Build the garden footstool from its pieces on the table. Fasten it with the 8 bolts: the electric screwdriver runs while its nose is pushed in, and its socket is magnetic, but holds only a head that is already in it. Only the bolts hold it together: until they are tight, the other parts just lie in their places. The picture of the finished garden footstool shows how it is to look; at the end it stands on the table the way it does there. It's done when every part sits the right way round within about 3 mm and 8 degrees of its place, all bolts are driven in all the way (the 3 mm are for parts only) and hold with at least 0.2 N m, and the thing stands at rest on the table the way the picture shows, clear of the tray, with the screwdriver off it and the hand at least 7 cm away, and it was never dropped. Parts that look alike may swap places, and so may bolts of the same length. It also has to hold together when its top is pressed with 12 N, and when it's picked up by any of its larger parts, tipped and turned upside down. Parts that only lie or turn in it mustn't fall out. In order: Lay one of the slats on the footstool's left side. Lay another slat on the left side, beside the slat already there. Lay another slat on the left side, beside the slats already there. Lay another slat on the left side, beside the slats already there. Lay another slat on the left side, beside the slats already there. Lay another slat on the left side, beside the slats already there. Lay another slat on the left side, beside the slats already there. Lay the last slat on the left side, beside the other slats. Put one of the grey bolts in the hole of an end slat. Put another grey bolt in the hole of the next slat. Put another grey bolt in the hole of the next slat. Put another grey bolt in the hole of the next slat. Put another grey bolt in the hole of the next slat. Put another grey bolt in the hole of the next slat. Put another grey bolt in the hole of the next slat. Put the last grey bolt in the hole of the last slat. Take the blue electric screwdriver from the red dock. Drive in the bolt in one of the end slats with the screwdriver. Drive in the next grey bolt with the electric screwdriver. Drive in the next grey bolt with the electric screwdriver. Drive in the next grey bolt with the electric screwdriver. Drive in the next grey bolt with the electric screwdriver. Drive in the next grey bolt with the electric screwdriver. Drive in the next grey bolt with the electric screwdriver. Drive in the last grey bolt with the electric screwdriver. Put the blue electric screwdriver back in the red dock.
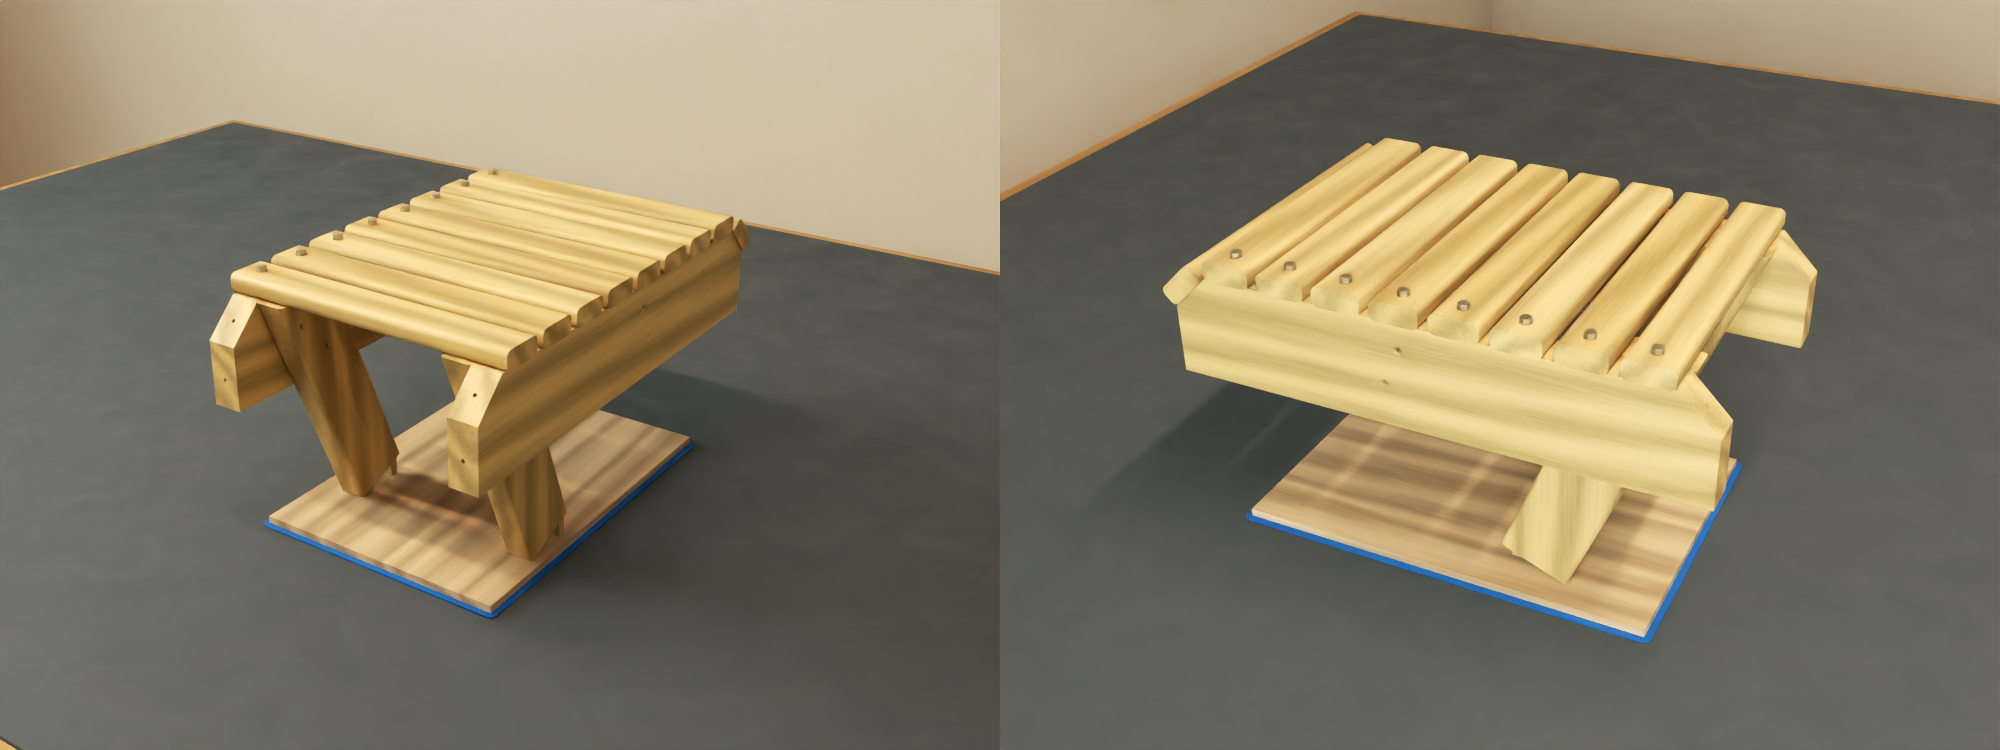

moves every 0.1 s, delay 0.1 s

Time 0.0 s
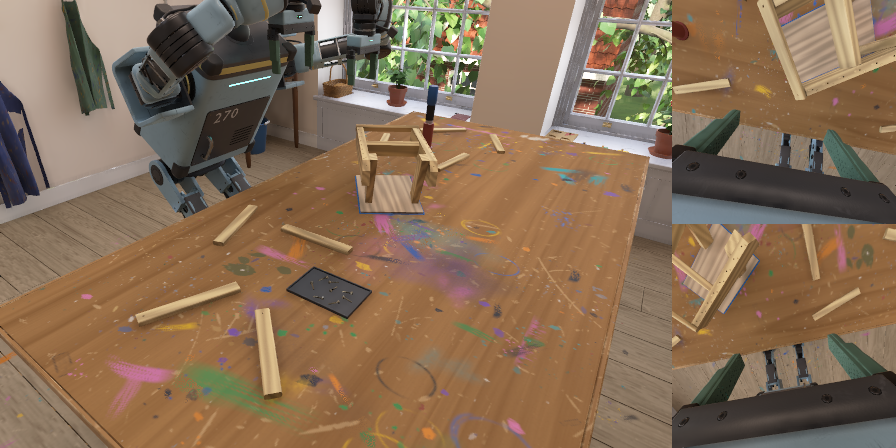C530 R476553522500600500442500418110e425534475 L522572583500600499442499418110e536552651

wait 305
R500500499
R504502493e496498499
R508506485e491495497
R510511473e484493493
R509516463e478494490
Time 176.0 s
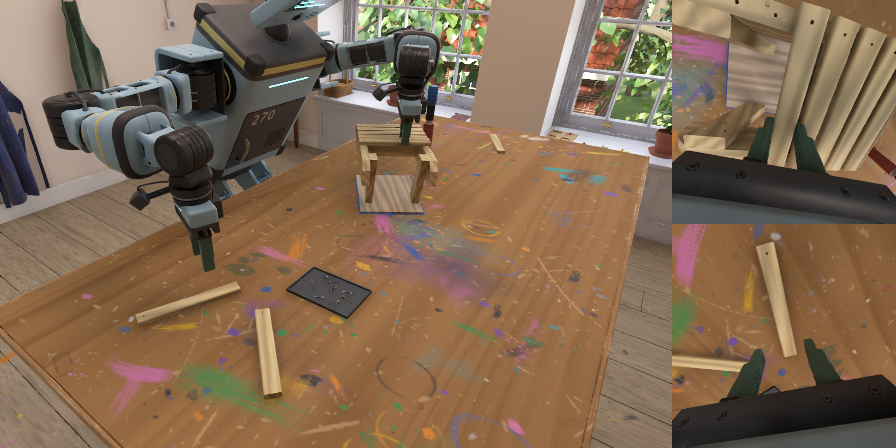C530 R441620414501600500445501584052e375566455 L549601533501598518499482598027e558547600

L500503500
hold
L500500500
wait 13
L500500500500500500515
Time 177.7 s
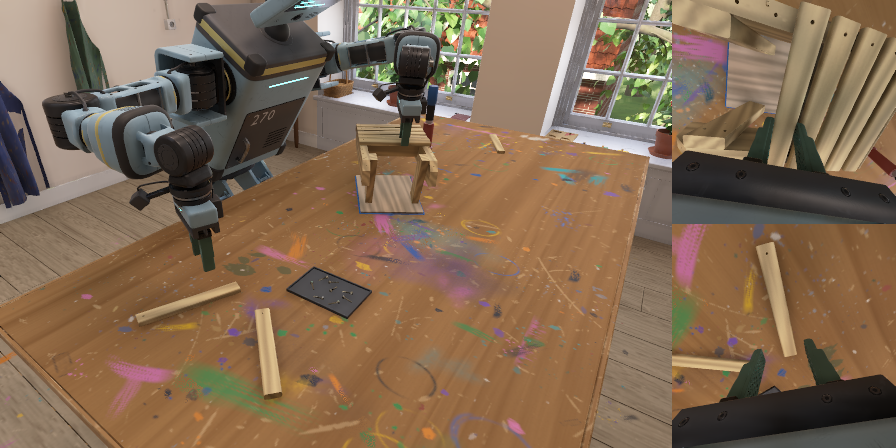C530 R441620414501600500445501584052e375566455 L549601533500598518499482598027e559547600

L500500500500500500511
hold
hold
hold
L500498500
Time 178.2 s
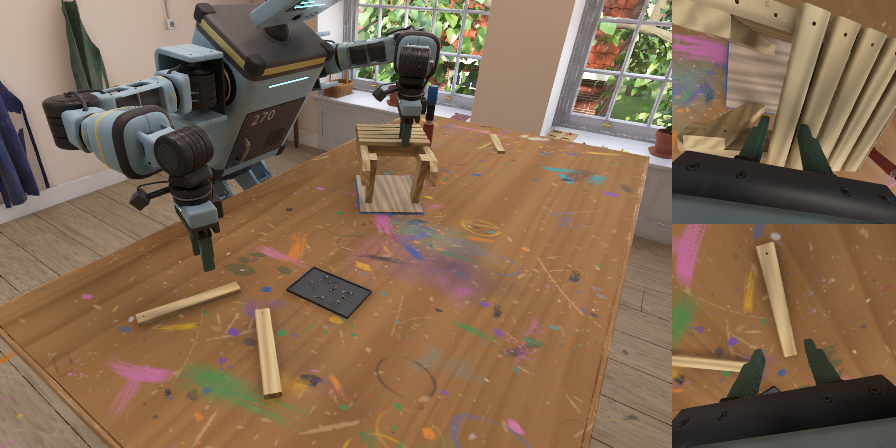C530 R441620414501600500445501584052e375566455 L549601533500598518499482598038e559547600

L500495500
L500490499
L499484499
L499480499
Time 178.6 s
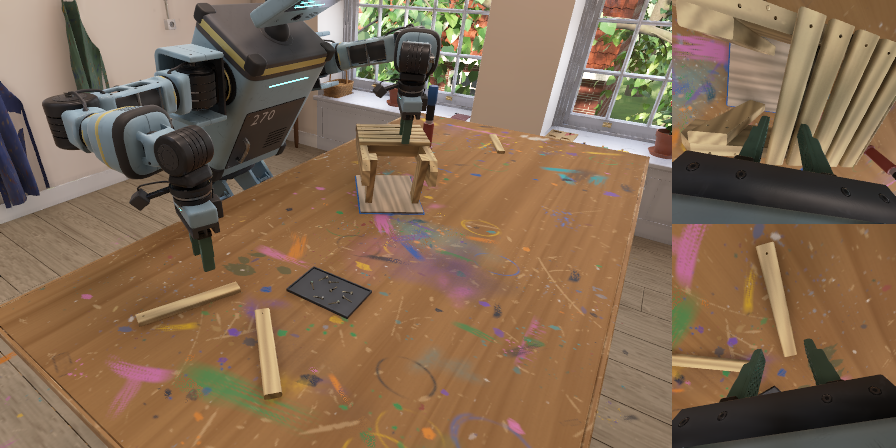C530 R441620414501600500445501584052e375566455 L549597533500598518499482598038e558546599

L500477498
L500483498
hold
L500499500
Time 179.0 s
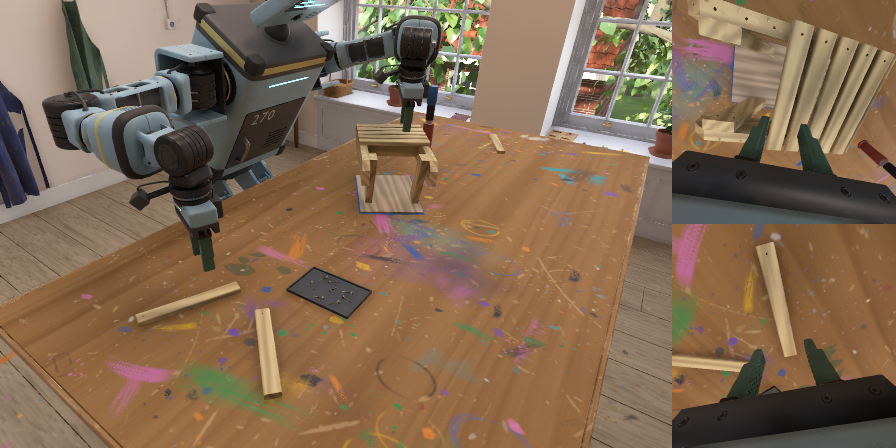C530 R441620414501600500445501584052e375566455 L549590532500598518499482598038e557543599

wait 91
R500501500
R498508499
R497518498
R495527498500501500500
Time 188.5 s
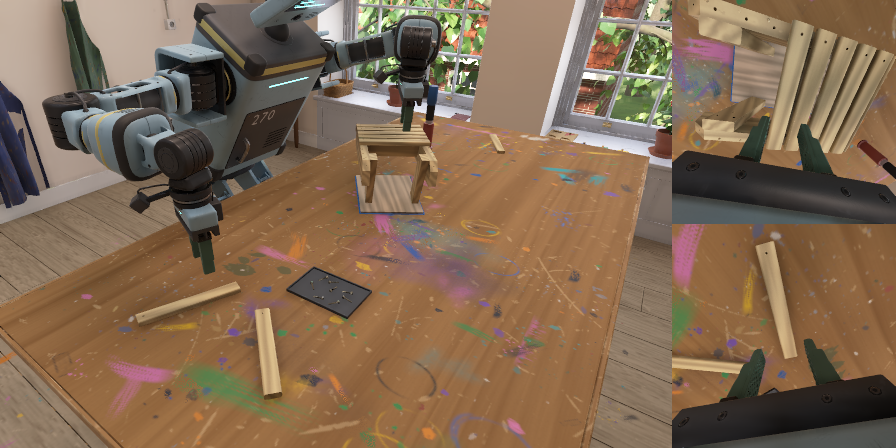C530 R441624414501600500445500584052e375567455 L549590532500598518499482598038e557543599

R494532497
R495529498
R498523499
R500517499
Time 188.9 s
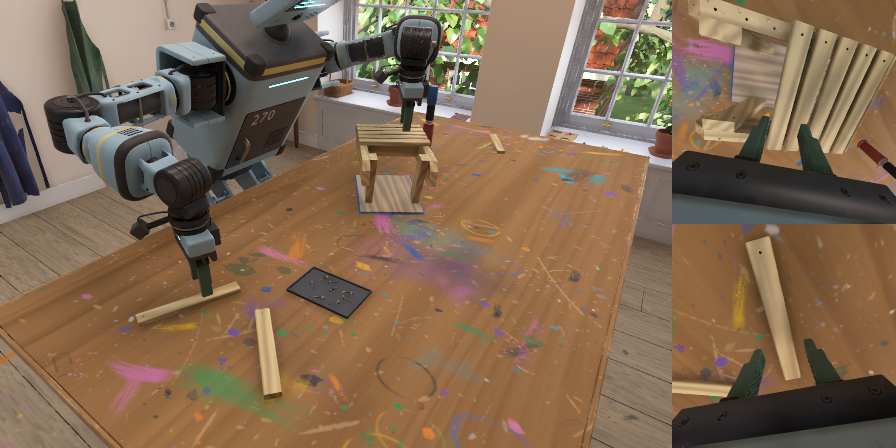C530 R439636413501600500446500584052e375568455 L549590532500598518499482598038e557543599

R499512499
R499508499
R499506499
R500505500
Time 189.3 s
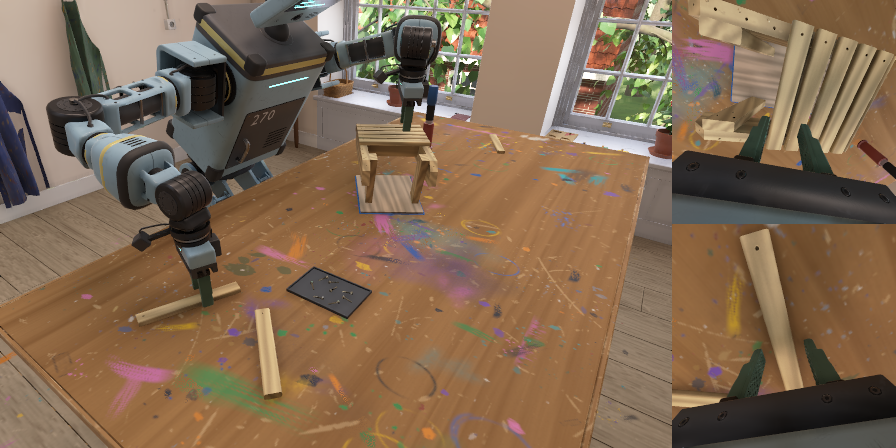C530 R439640412501600500446501584052e376569455 L549590532500598518499482598038e557543599

R500503501
R500502501
R500501500
hold
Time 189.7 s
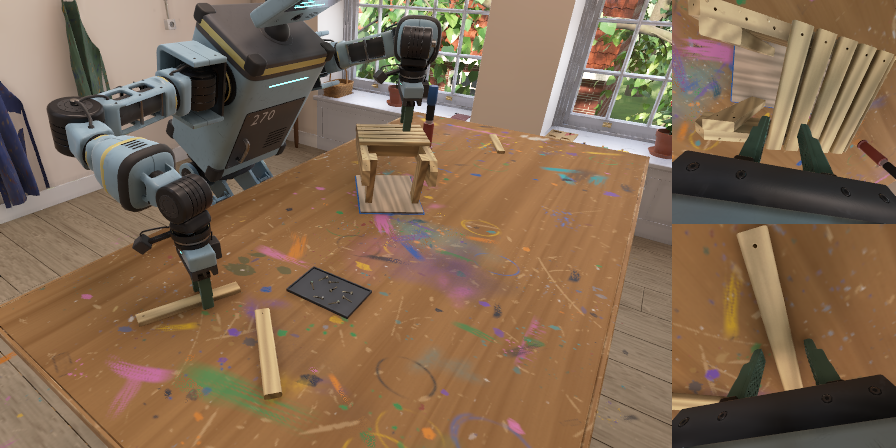C530 R439642412501600500446501584052e376569455 L549590532500598518499482598038e557543599

R500499500500500500460
R500499500500500500460
R500500500500500500460
R500500500500500500463
hold
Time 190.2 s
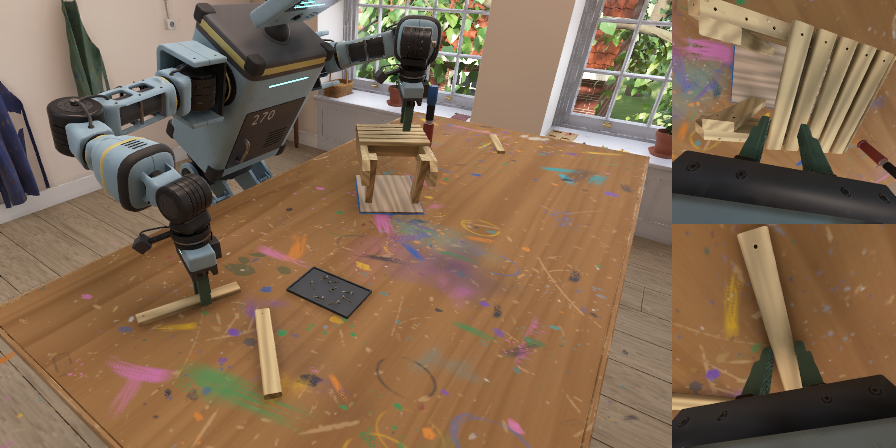C530 R439641412501600500446501584028e376569455 L549590532500598518499482598038e557543599

hold
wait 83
R502495502 L504498505
R505487505 L509496512
R513479513500501501500 L515495522499500500500e509496524
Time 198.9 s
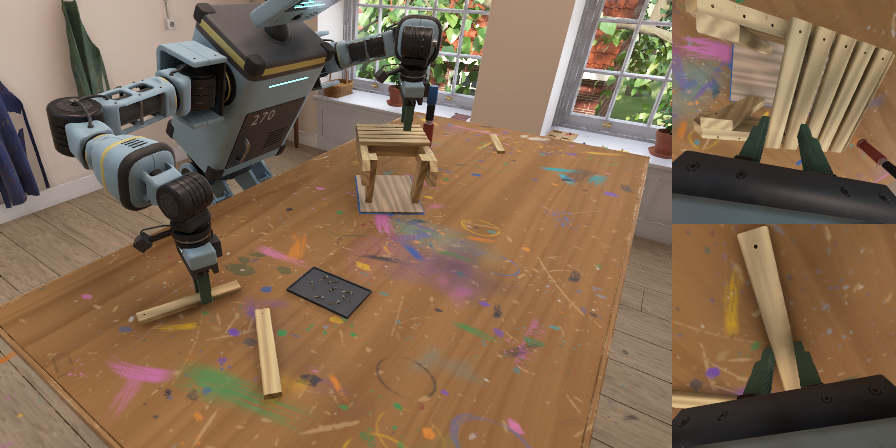C530 R440639413501600500446501584027e375569455 L551589534500598518499482598038e558543601

R522476522501503501500 L521496530498500500500
R529475528501503500500 L526497536497500500500
R531476530502503500500 L529499539497500500500e512503545
R533477531502504500500 L530499540497500500500
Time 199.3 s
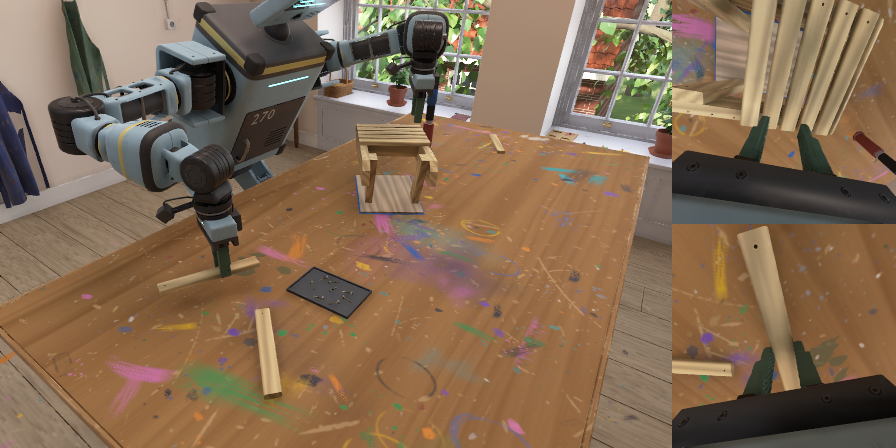C530 R451628425501600501450499586027e379568453 L561588549501599514499486599038e563543618

R533479532502505500500 L530498541497500500500
R533480533502505500500e522496492 L530499541497500500500e504505545
R533480534502505500500 L529500541497500501500
R534481533502505500500 L529500542496500501500
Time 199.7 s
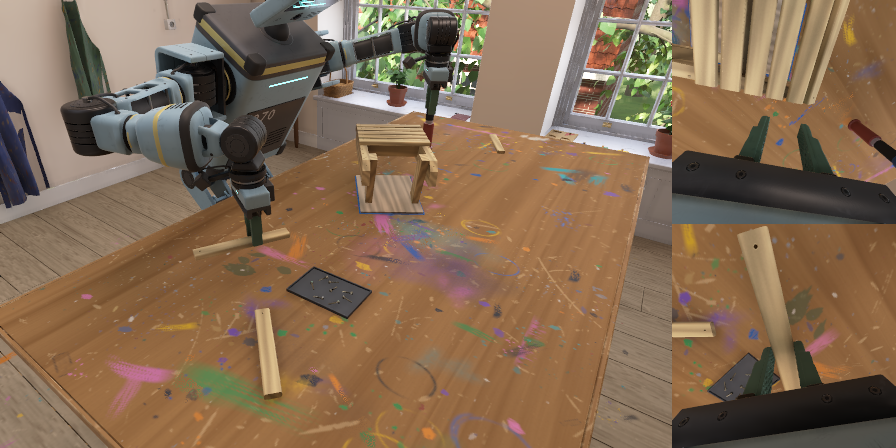C530 R465619439501600504457497590027e389567450 L574587567500600509499491600038e565545638

R534481532502505500500 L529500542496500500500
R534480532502505500500 L529500542497500500500e494506539
R533480533502505500500e534493495 L528501541497500500500
R532481534502505501500 L526500537497500500500
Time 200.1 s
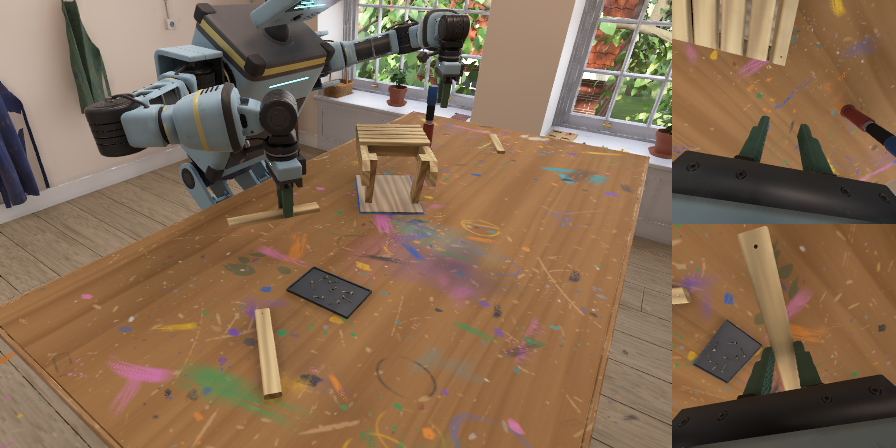C530 R480611454501600507464494593027e403566447 L587587586500600503499497600038e563549656

R533480535502505500500 L524500533498500499500
R532482534502506501500 L520502527499500500500
R532480533502506501500e538489502 L514500520499500500500
R532480533502505500500 L508500512
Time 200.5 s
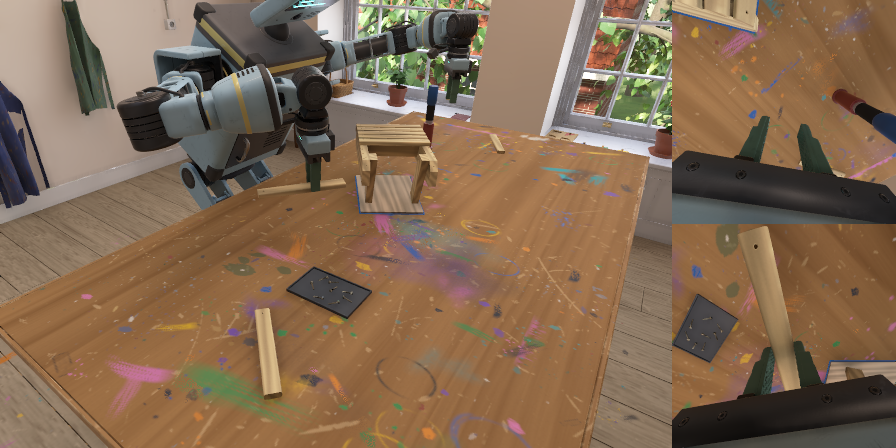C530 R494602469500600510472491596027e420562447 L595588598500600500499500600038e560551664

R532480533502505500500 L503499505
R533482533502506500500
R535482533502506500500 L500500499
R536484534502505501500
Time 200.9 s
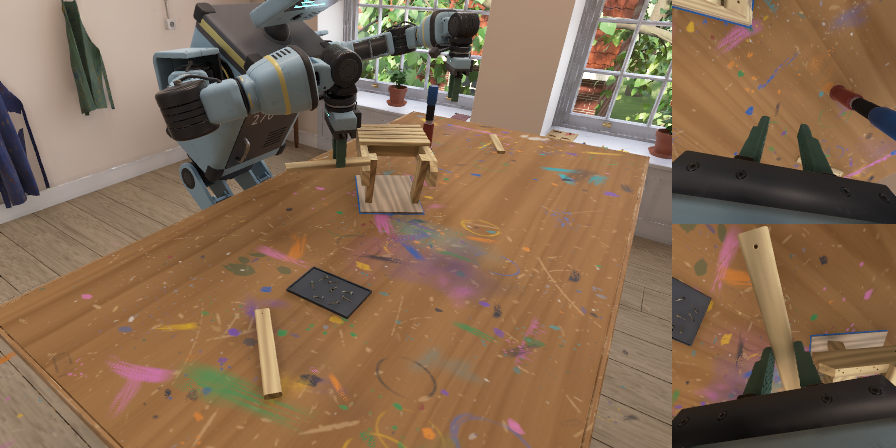C530 R508594484501599513480488597027e438557451 L596587599501600500499500600038e560551664

R536487534502505501500e540488518
R535491534502505500500 Le500499500
R536493535502505500500e537492522
R535499536502505501500 Le500504500
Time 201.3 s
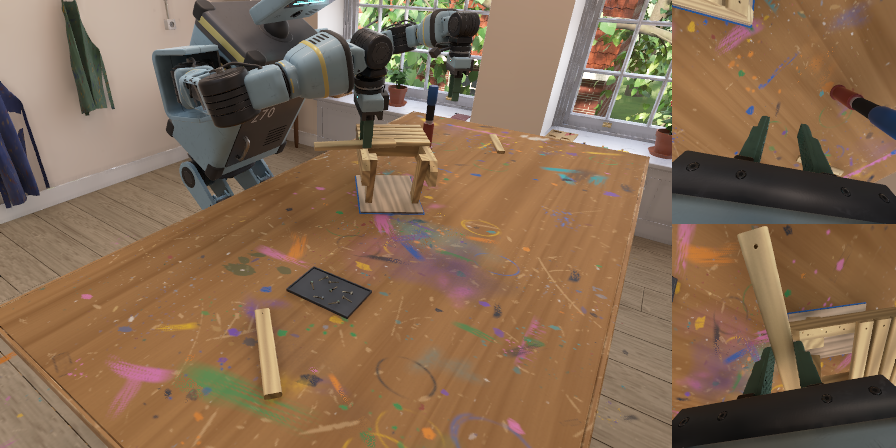C530 R524590499500599516488484598027e456554460 L596588599500600501499499600038e560551665

R536497536501504500500e535493527
R534508535501504501500 Le500505500
R536508535501504499500e532499530
R532518531502504500500
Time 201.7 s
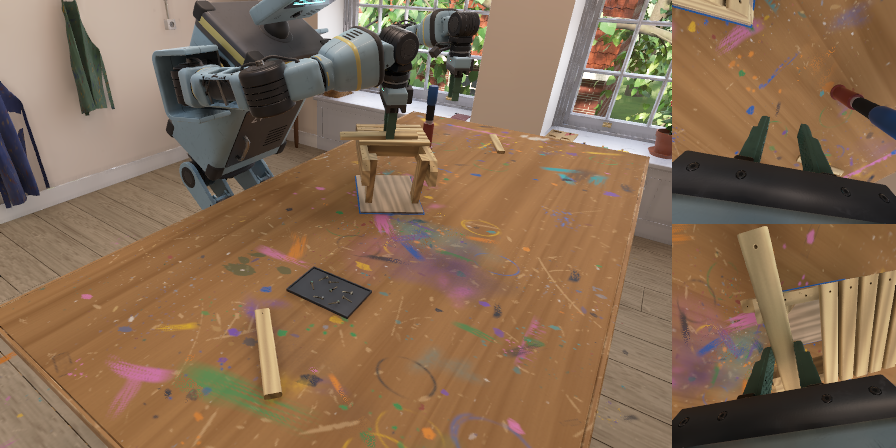C530 R539592515500598518495482598027e471554473 L596588599500600500499500600038e560551665

R529513526501503499500
R521518519501502500500
R514517513
R507512506
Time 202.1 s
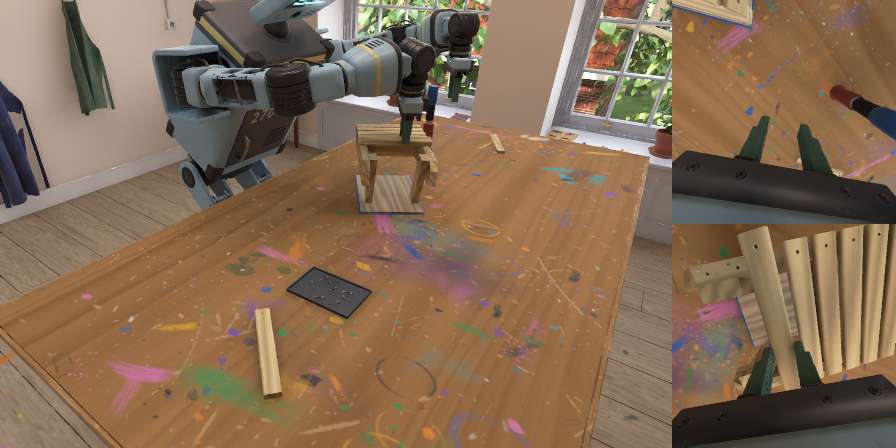C530 R549598524501598519498481598027e479556482 L596588599500600500499500600038e560550665

hold
hold
hold
hold
hold
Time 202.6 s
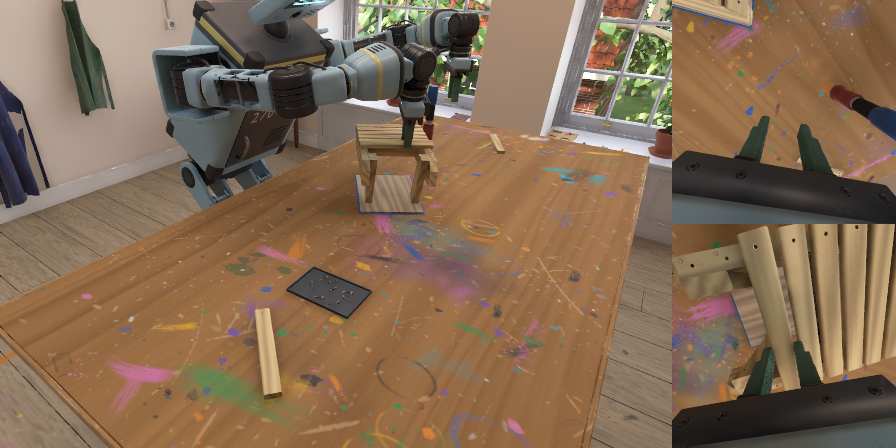C530 R549599524501598519497481598027e479557483 L596588599500600500499500600038e560550665

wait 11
R500501500
R500503500
R500505501
R500504501
R500504501
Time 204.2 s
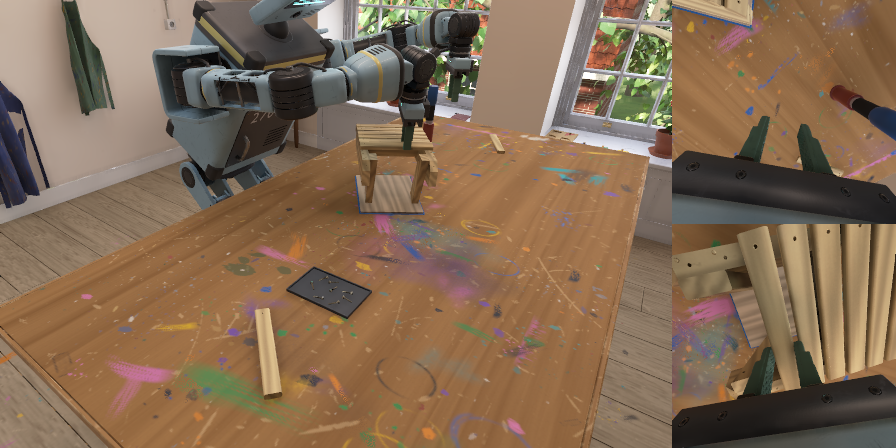C530 R549601524501598519498481598027e480557483 L596588599500600500499500600038e560550665

R500504500
R500500500
hold
hold
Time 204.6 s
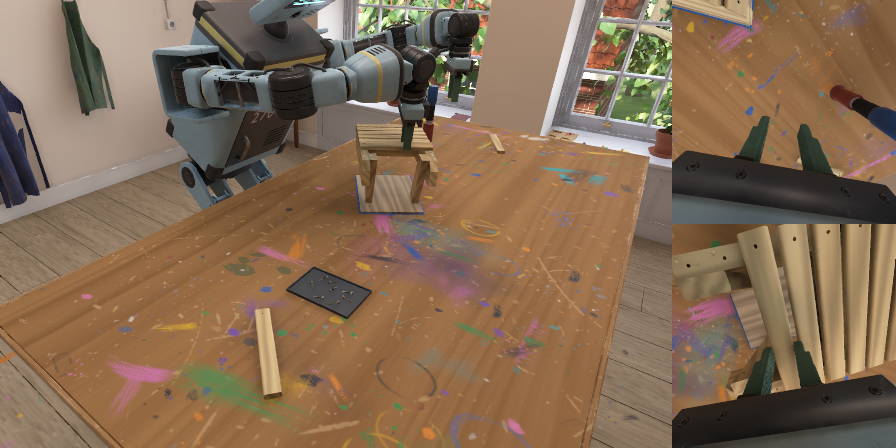C530 R549601524501598519498481598027e479557483 L596588599500600500499500600038e560550665

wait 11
R500500500500500500514
R500500500499500500511
hold
R500500500500500500500
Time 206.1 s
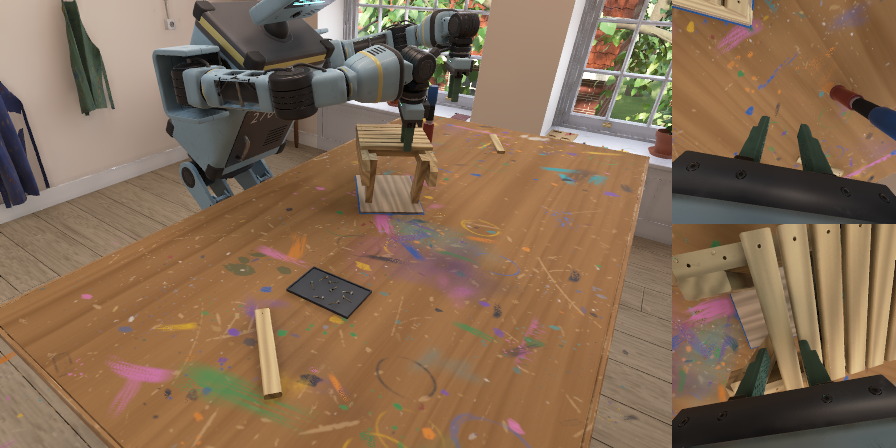C530 R549601524501598519498482598038e480557483 L596588599500600500499500600038e560550665

hold
R500498500
R500494500
R500488499
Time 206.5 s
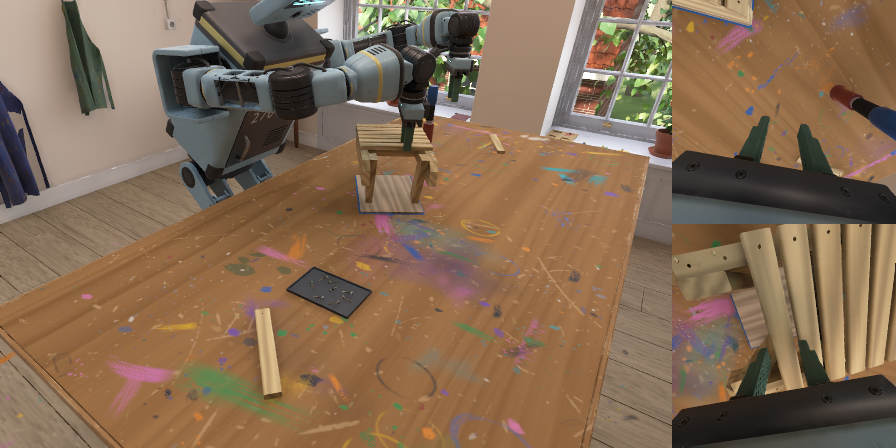C530 R549600524501598519498481598038e480557483 L596588599500600500499500600038e560550665

R500484499
R500480498
R500477498
R500484499
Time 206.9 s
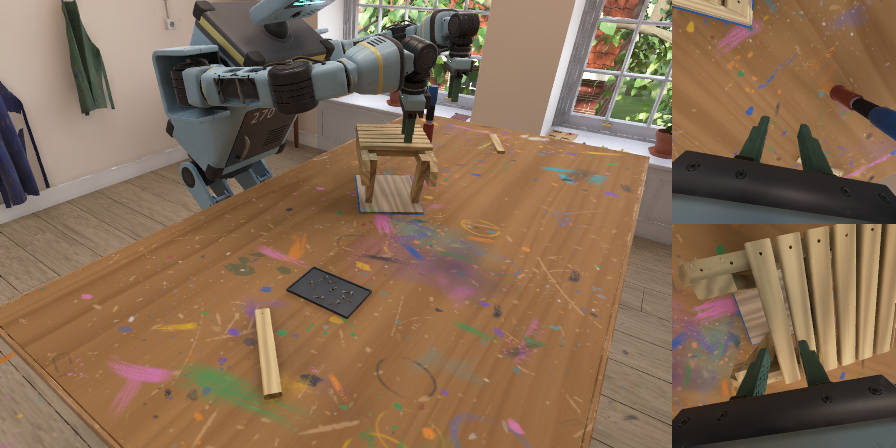C530 R549592524501598519498481598038e480552484 L596588599500600500499500600038e560550665

R500494500
hold
hold
hold
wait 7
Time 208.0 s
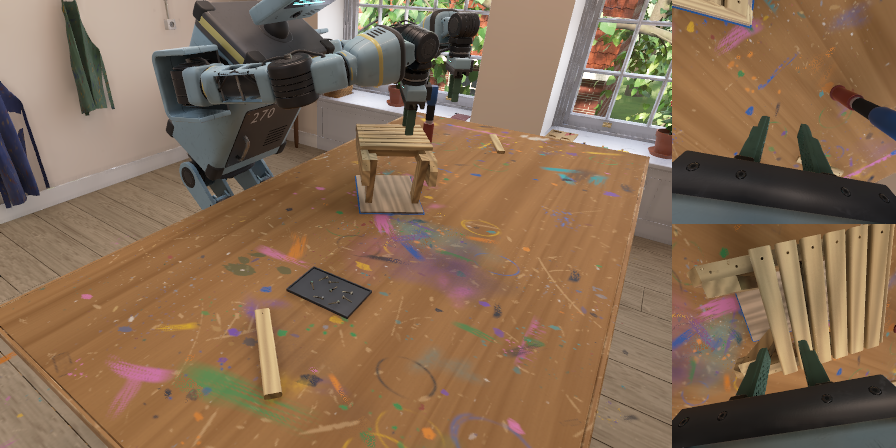C530 R549590524501598519498481598038e480552484 L596588599500600500499500600038e560550665

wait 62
R499500498
R494499490
R488499480500498500514
R482502469500493499500
R478505462499489498500
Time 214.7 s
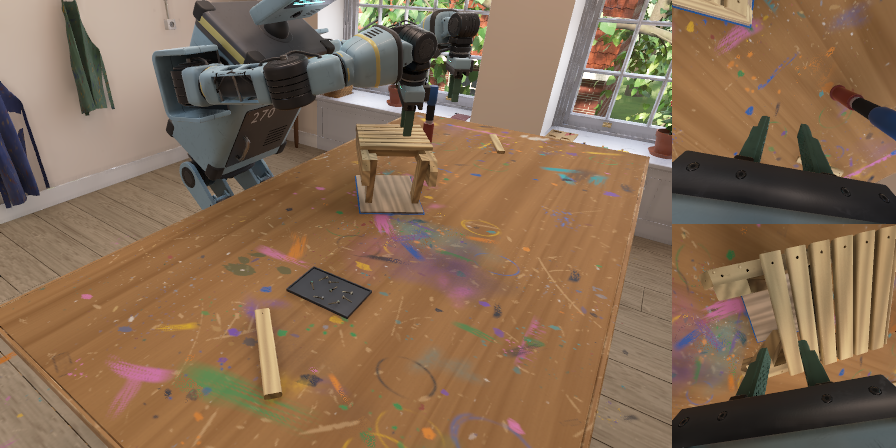C530 R546589518501598519495481598048e475552477 L596588599500600500499500600038e560550665

R475506459498487498500
R474507458498486498500
R475509457499485498500
R475510456499484498500
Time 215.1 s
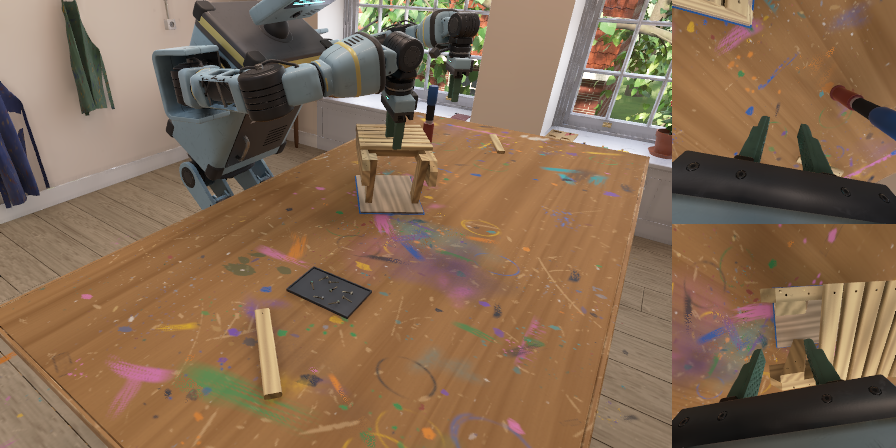C530 R535592499501599516475484595052e462556464 L596588599500600500499500600038e560550665

R474510456498483497500
R473510457498482497500
R473510457498481498500
R474511457497481498500
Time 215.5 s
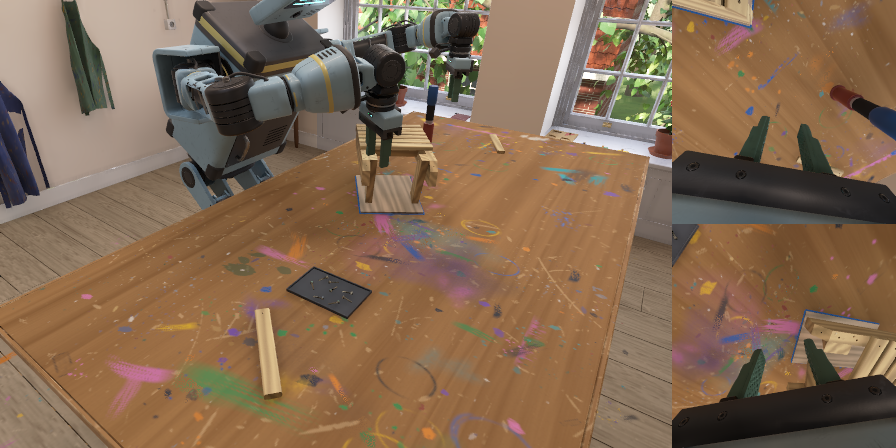C530 R524597480501599514450489586052e448559455 L596588599500600500499500600038e560550665

R475512457497480498500e470504487
R475511457498480498500
R476510457498480498500
R476509456498480498500
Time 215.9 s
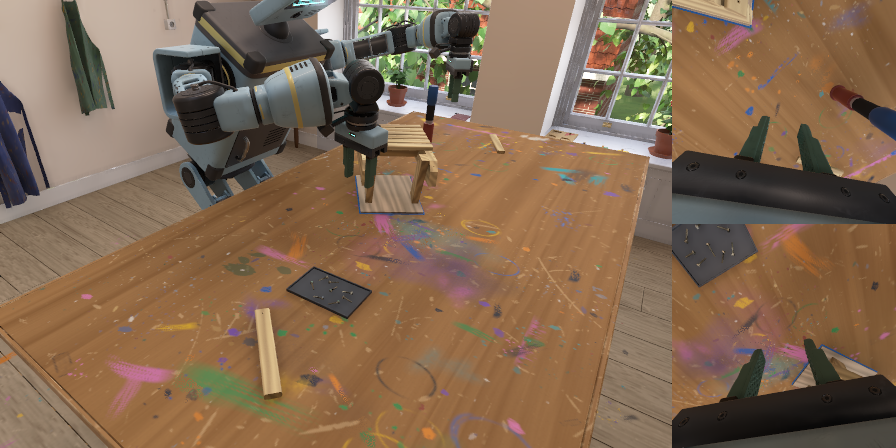C530 R513602461501599511426494567052e435562450 L596588599500600500499500600038e560551665

R475510455497480499500
R473512455497480499500
R473512455498480499500
R474511455498480499500
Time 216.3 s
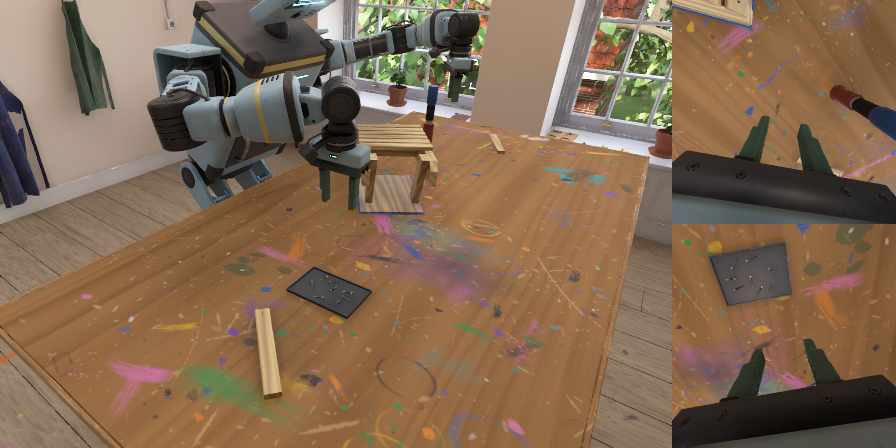C530 R502607441501600507409498542052e425564448 L596588599500600500499500600038e560551665

R474511456498480499500e481500498
R474511457498481499500
R474512457497482499500
R474514457497482499500
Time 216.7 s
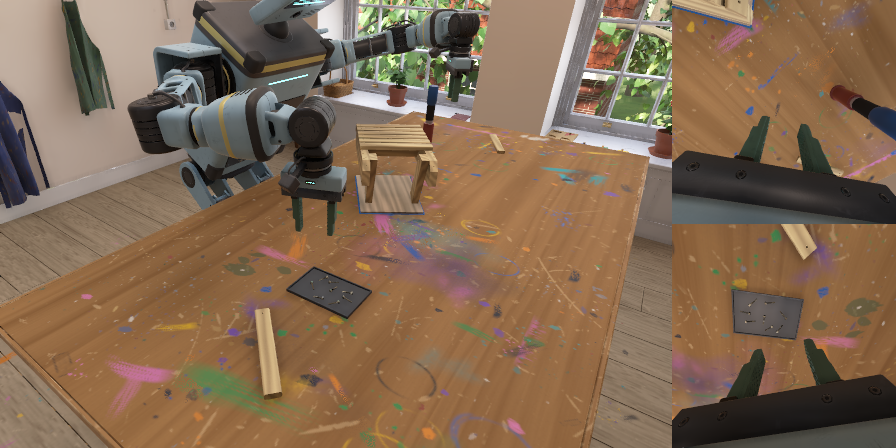C530 R491611422501600505401500515052e418565447 L596587599500600500499500600038e560550665

R474512456498483500500
R475511457498484500500
R476511459498486500500
R478509461498488500500
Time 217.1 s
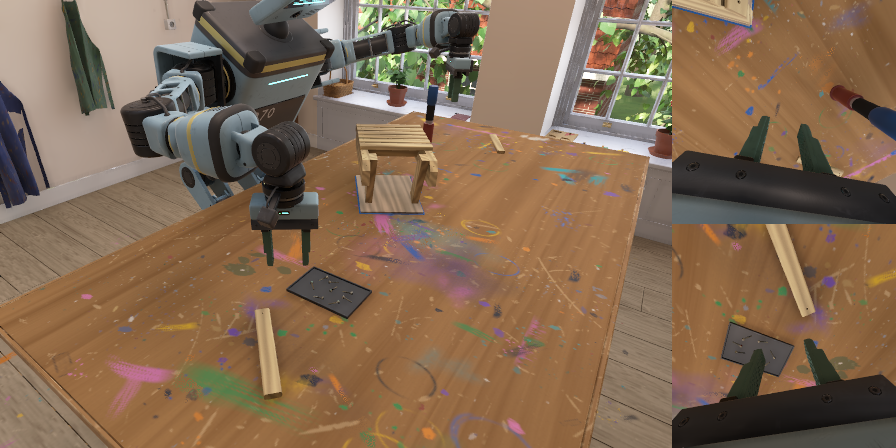C530 R479617403501600502401501490052e416567447 L596588599500600500499500600038e560550665

R482508467498490500500
R487506477499492500500
R494503488
hold
